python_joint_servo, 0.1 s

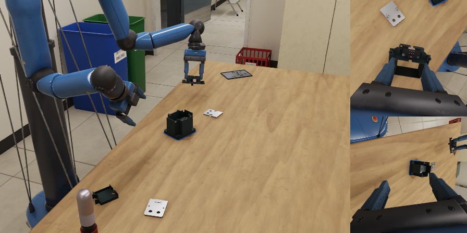R joints 15 -5 115 45 -109 7, 405 -145 182, 7 67 -74, 6 74 67, 92. L joints 35 10 92 23 -111 88, 438 371 115, 8 -39 -92, -90 -43 10, 58. Torso joints 737. Base. Camera 942 -1146 737, -33 83 -46, 93 36 -2
right.servo_j([0.255, -0.085, 1.999, 0.789, -1.907, 0.117])
right.gripper.move(0.092)
left.servo_j([0.611, 0.175, 1.608, 0.398, -1.933, 1.538])
left.gripper.move(0.058)
torso.move(0.737)
base.move(0.000, 0.000, 0.000)

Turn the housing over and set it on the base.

right.servo_j([0.247, -0.062, 1.881, 0.984, -1.866, 0.169])
left.servo_j([0.596, 0.145, 1.618, 0.610, -1.980, 1.591])
left.gripper.move(0.048)
